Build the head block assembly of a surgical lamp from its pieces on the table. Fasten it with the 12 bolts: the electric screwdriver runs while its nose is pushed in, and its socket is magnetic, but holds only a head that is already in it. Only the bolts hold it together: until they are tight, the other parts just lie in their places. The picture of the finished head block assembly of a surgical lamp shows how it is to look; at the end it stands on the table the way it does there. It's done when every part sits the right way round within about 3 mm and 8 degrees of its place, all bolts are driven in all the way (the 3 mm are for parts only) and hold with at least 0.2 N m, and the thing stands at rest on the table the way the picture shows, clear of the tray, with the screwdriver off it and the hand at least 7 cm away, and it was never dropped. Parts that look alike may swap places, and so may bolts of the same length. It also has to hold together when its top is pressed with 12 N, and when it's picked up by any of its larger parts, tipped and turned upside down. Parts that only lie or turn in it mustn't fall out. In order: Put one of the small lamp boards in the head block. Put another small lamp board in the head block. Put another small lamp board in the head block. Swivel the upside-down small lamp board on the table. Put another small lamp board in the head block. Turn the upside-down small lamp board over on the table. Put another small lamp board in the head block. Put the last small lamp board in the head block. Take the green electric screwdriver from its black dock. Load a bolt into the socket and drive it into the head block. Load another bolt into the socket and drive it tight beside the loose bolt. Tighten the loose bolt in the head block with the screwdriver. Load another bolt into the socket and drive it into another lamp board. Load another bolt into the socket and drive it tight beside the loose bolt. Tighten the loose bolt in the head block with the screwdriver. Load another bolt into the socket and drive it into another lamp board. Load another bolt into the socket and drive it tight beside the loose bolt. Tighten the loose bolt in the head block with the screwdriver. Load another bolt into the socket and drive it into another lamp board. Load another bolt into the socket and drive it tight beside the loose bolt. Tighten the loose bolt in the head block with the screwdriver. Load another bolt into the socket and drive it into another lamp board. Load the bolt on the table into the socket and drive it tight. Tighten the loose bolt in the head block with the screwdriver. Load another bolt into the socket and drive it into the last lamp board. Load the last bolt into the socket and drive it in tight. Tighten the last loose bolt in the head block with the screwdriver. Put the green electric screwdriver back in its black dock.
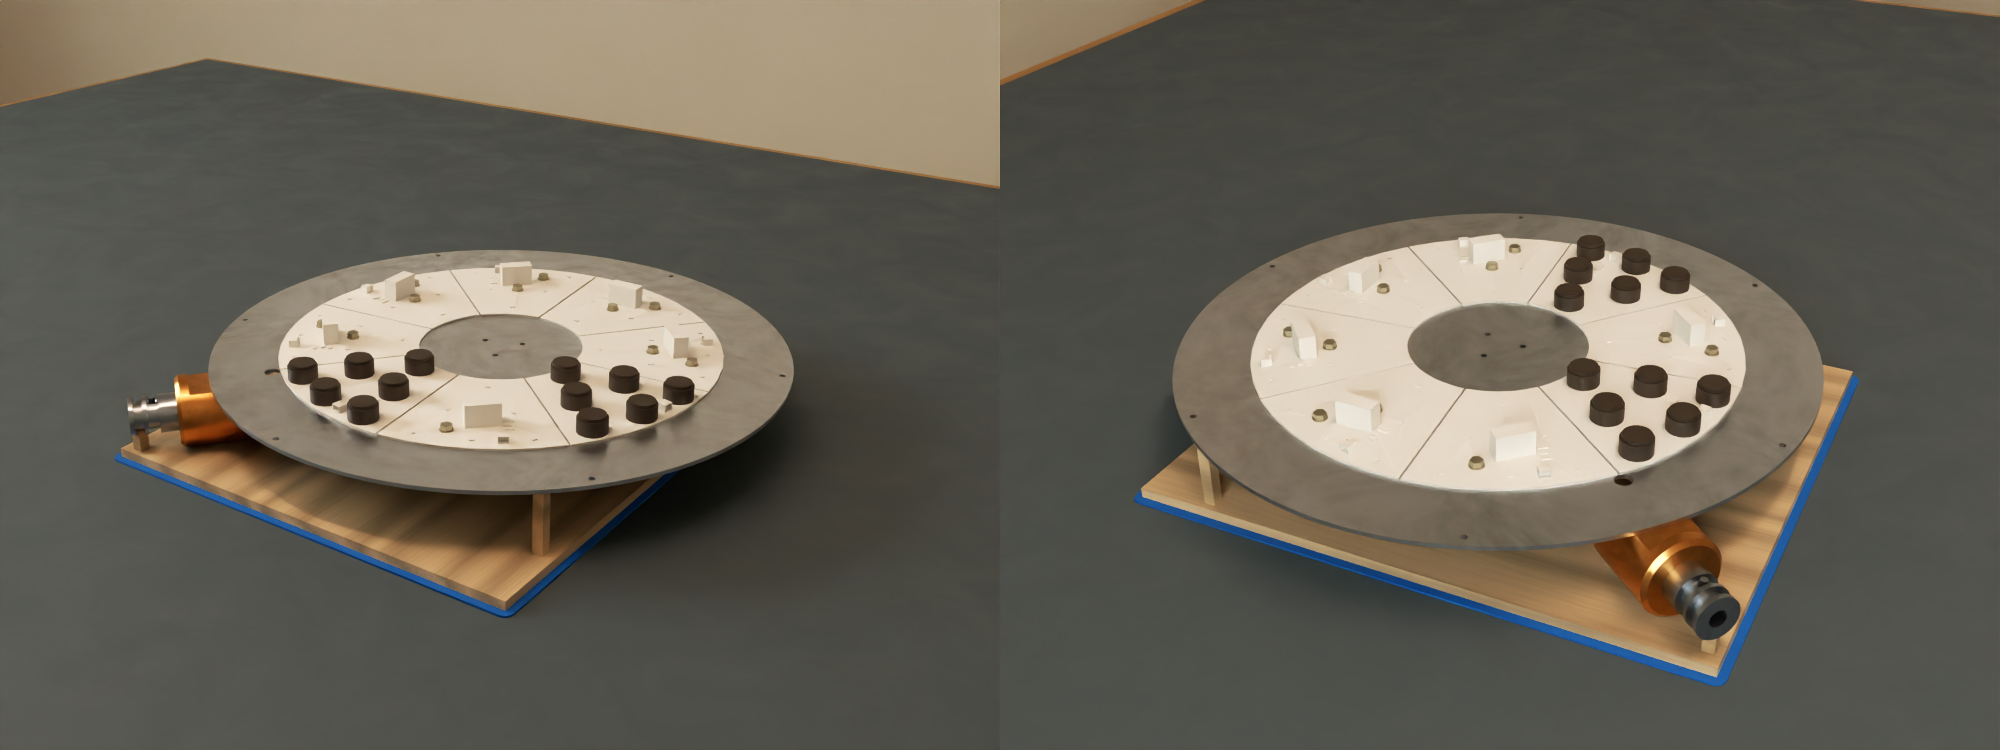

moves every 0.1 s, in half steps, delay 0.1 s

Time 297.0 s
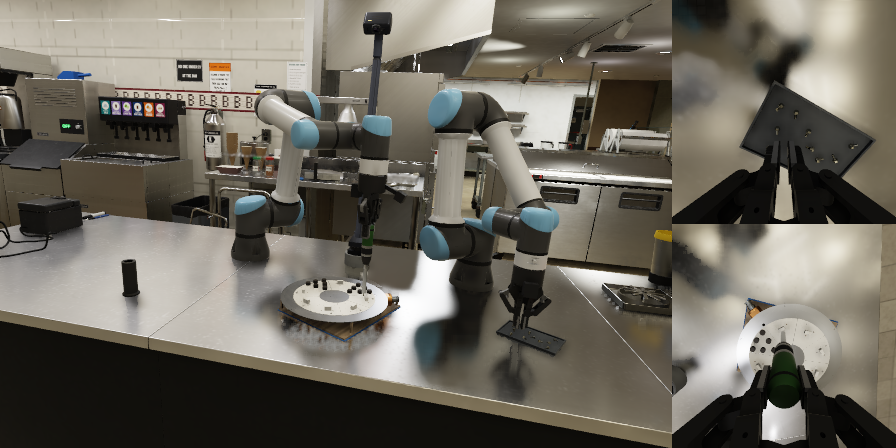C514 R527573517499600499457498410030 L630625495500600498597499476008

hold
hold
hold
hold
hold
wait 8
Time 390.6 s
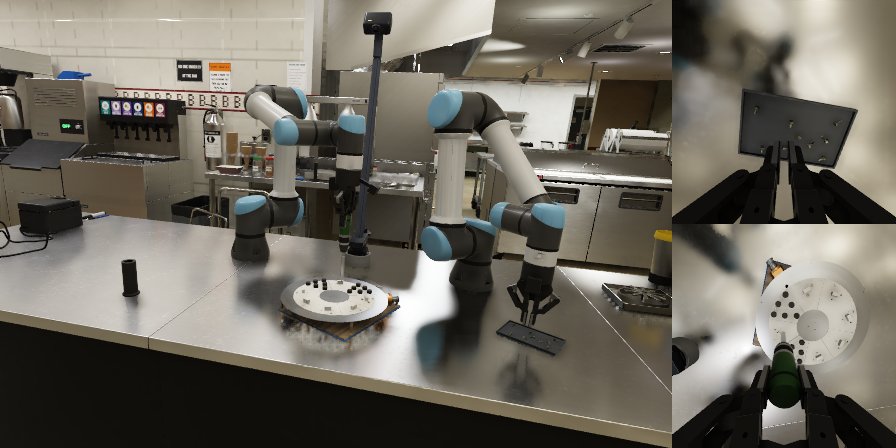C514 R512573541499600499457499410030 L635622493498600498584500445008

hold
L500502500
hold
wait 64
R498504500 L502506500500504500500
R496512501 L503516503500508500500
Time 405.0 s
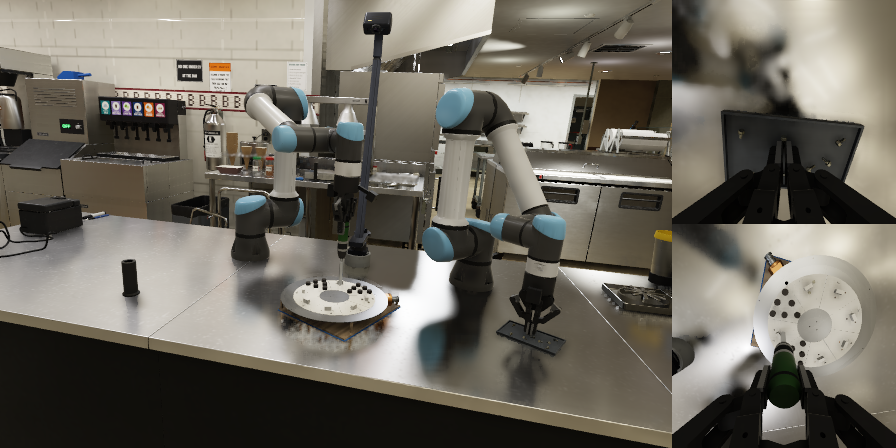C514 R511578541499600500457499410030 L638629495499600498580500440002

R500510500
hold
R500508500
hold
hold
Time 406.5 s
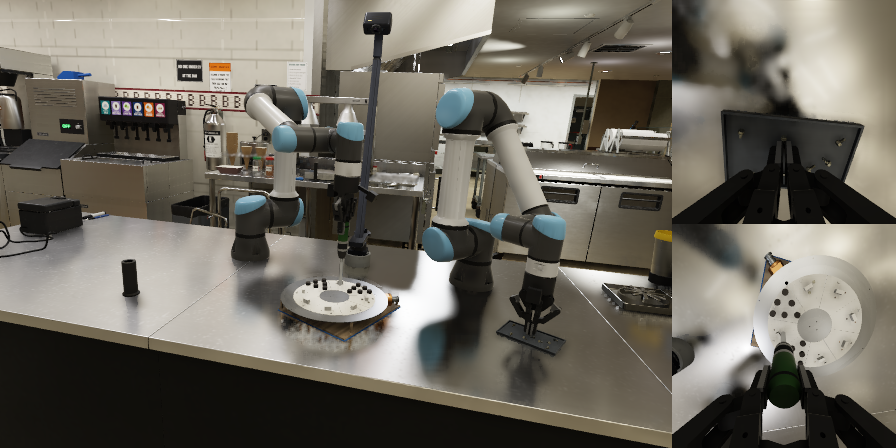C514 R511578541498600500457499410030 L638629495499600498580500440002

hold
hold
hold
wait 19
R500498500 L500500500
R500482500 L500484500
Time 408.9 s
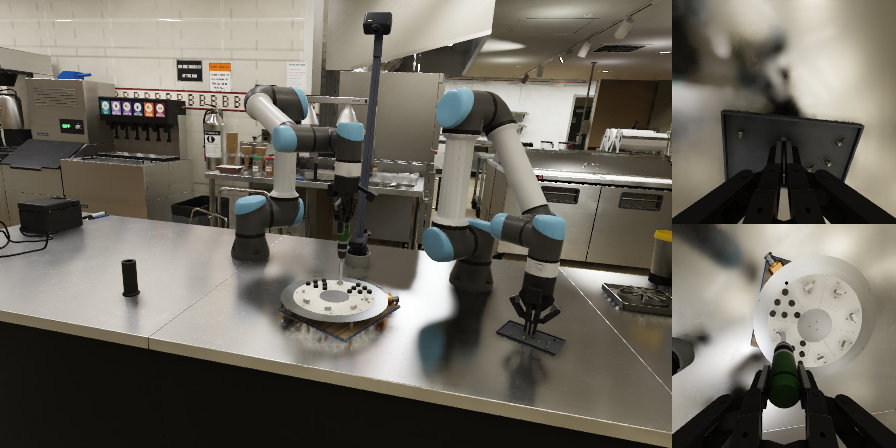C514 R511578541498600500457499410030 L638629495499600498580500440002

R507464497 L498464502500498500500
R531448490 L486442507504486509500
R557446482 L470434514510470521500
R577452478 L454448521518452531500
R587460476 L441470528526440539500
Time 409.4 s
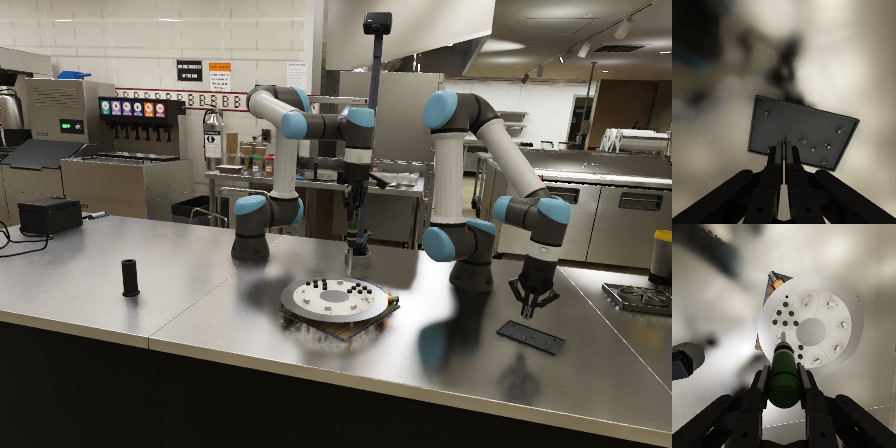C514 R519567539498600499457498410030 L634617497490599500588509454002

R591462477 L432478530534436540500
R593460477 L430478530540436540500
R589462477 L432478530543438538500
R590462475 L432480532547440537500
R590460475 L432480530554444534500
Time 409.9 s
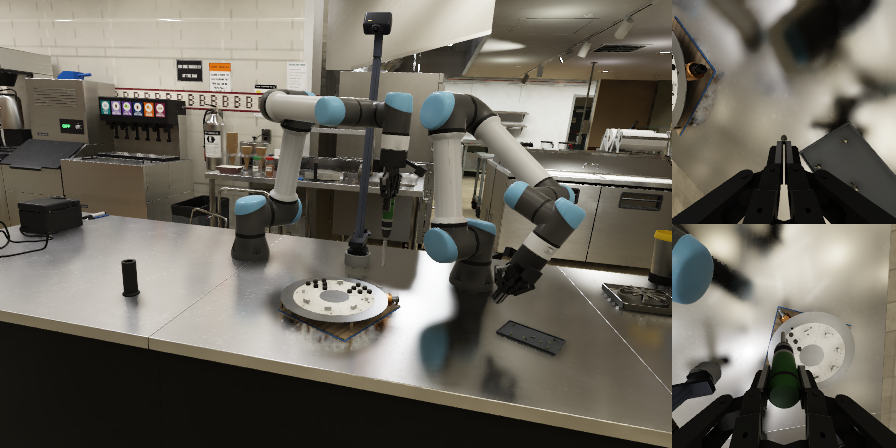C514 R547555532498600499457498410030 L613611507449585516585546525002

R590462475 L432478530558448533500
R590468473 L432476532563450532500
R582478473 L432476530565454531500
R564492477 L432478530569460530500
R545502483 L432476532570464528500
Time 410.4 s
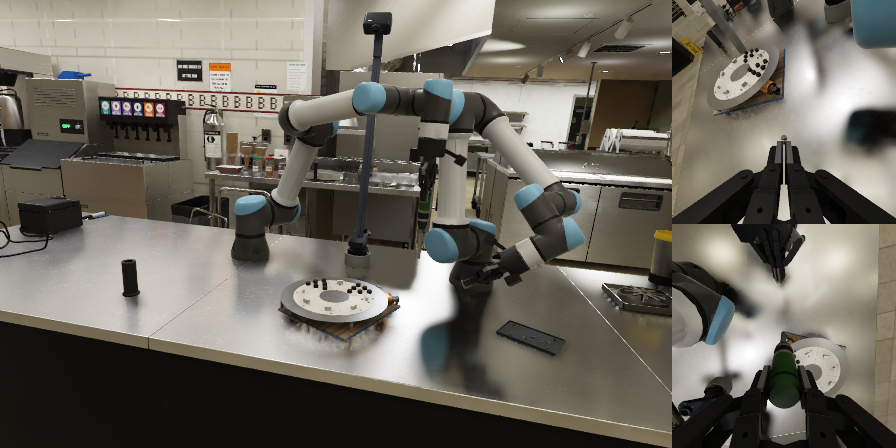C514 R569548525498600499457498410030 L595605515420554527549532581002

R529506490 L429476534567472523500
R518502494 L425478533561478520500
R507500495 L438486523538488514500
L453494516515494507500
L471500510
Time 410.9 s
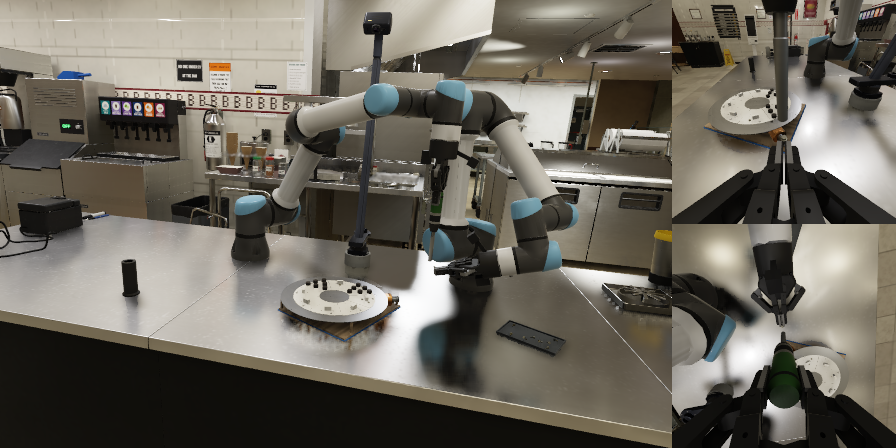C514 R573549523498600499457499410030 L579600522410530531532501595002

L485500505
L492500500
hold
hold
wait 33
R498504502
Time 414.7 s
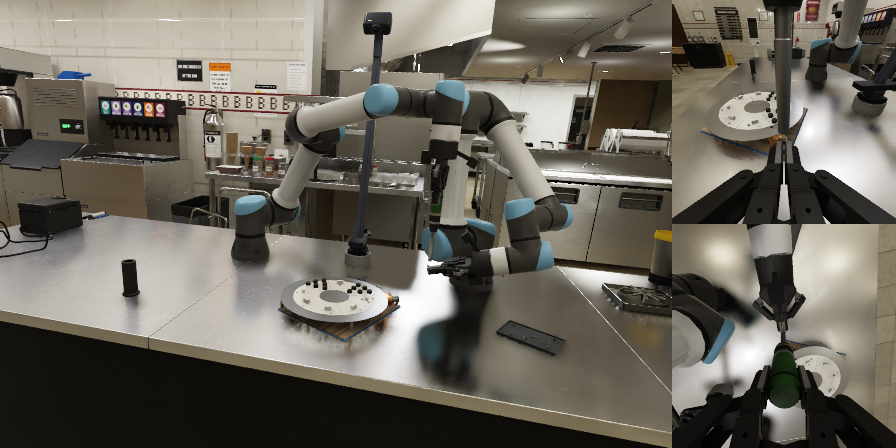C514 R573549523499600499457499410030 L575600523409529530532500595002

R493512503
R493514503
R496512499
R500506498
R504502499
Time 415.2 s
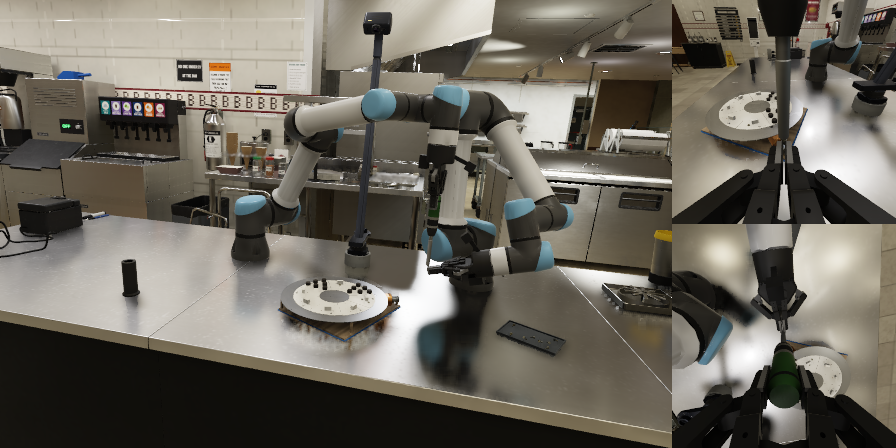C514 R572552524499600499457499410030 L575600522409529530532501595002

hold
R501500506
R497500503
R494500499
R497502493
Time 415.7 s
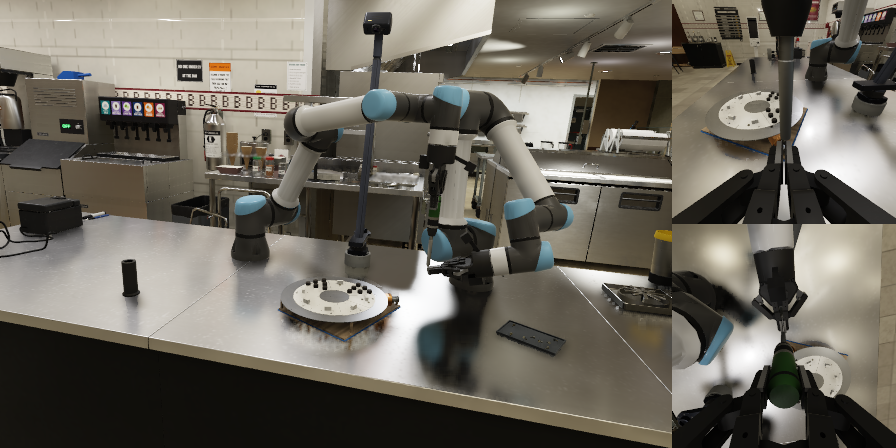C514 R572553524499600499457499410030 L575600522409529530532500595002

R503502495
R506502499
R505500503 L500498502
R501502504
hold
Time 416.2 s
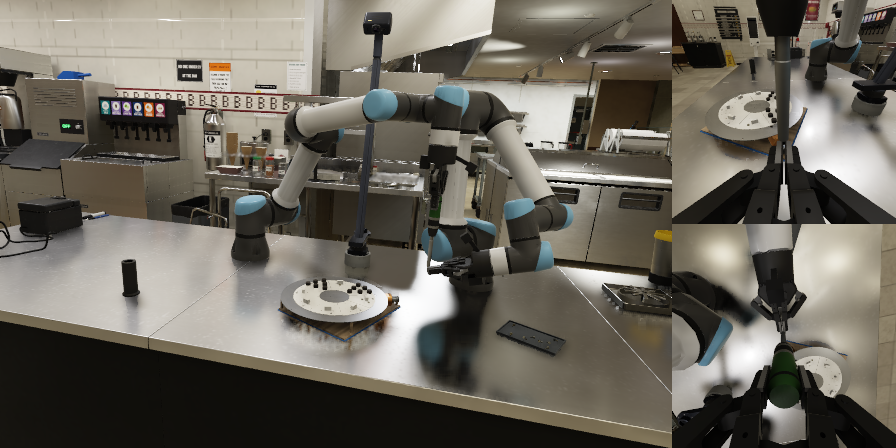C514 R573553524498600499457498410030 L575600523409530530532501595002

R498502500500480500500
R500502498500454500500
R500504498500428500500
R500504498500408500500
R500502498500402500500
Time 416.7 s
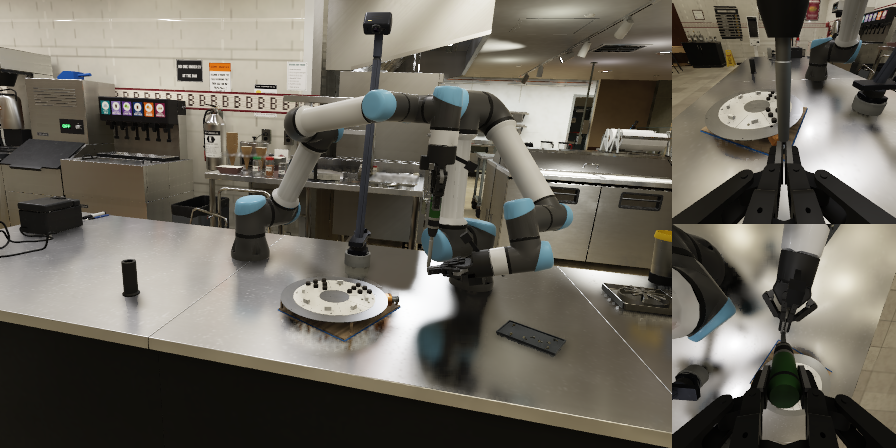C514 R573553524499600499506499400030 L575601523409530530532500595002

R500502498500398500500
R500504498500406500500
R500504500498420500500
R500504500498468500500
R500502500500530500500
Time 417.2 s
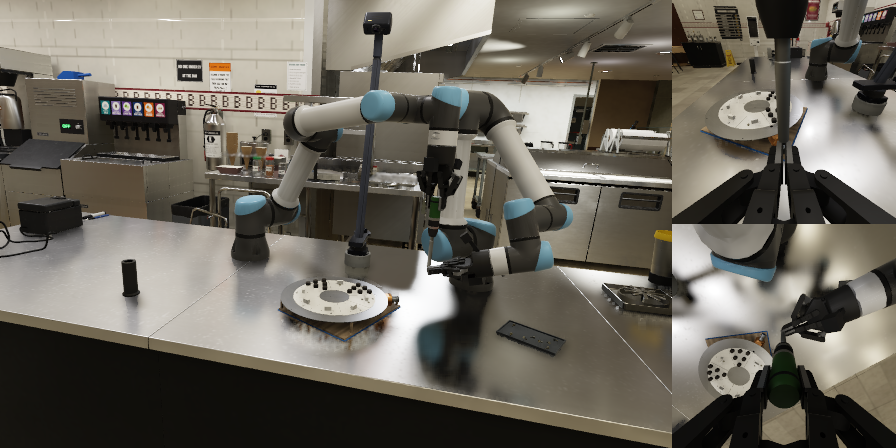C514 R573553523501600499570499429030 L575601523409530530532501595002

R500504498500570500500
R500504500500586500500
R500504502500582500500
R500504502500572500500
R500504502500548500500
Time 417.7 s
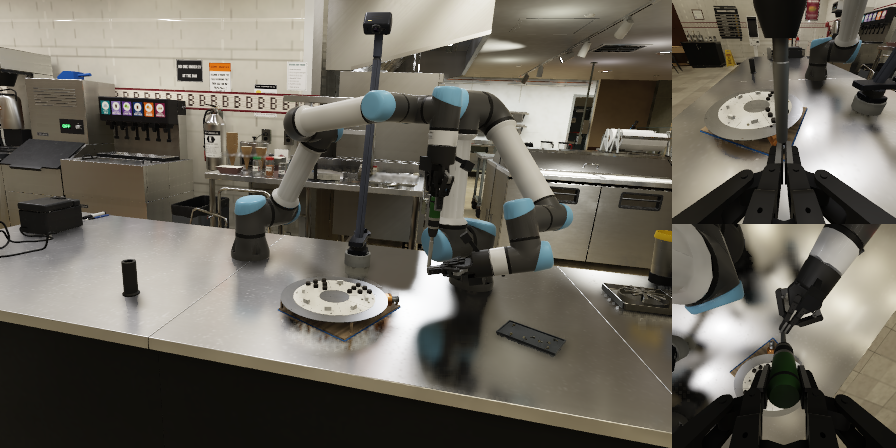C514 R573553523500600498513498401030 L575601523409530530532500595001

R500504500500522500500
hold
hold
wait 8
R502498500
R502488502
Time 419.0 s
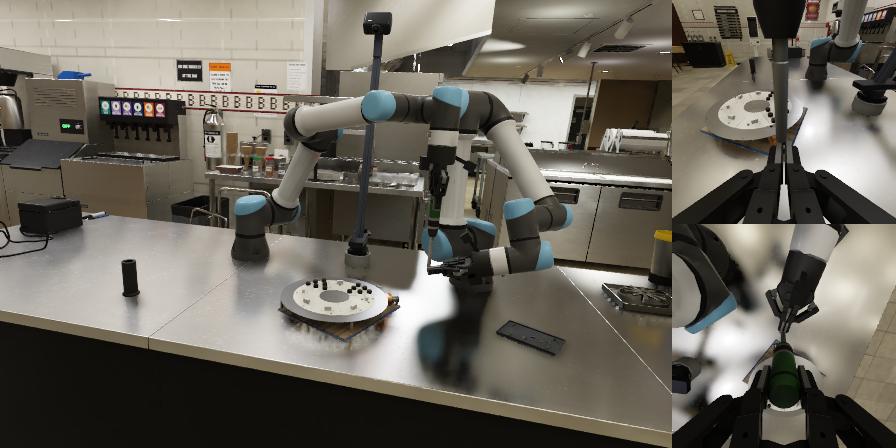C514 R573553523499600498498498400030 L575601523409530530532501595002

R503482503
R505480503500500500500
R506488501
R502494500
hold
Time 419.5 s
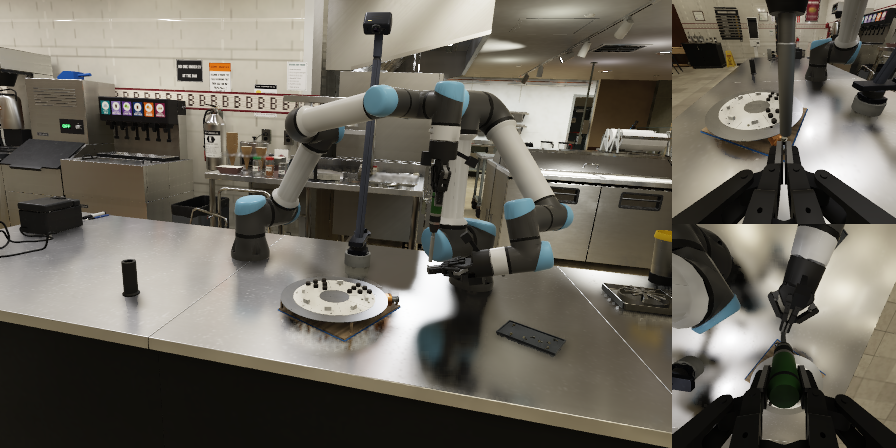C514 R574550524499600499498499400030 L575600523409529530532500595002

hold
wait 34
R500500500
R496506501
R492512500
R492514500
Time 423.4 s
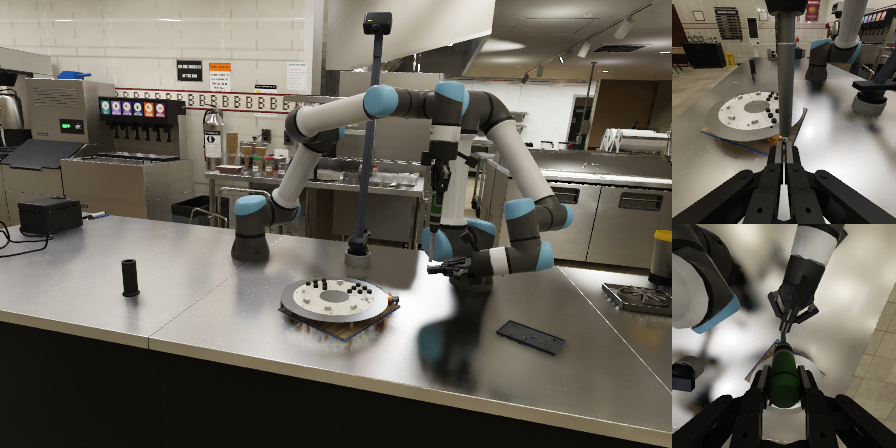C514 R573550524499600499498499400030 L575600523409529530532501595002

R498510502
R504504501
R504502499
R501502496
R495500497
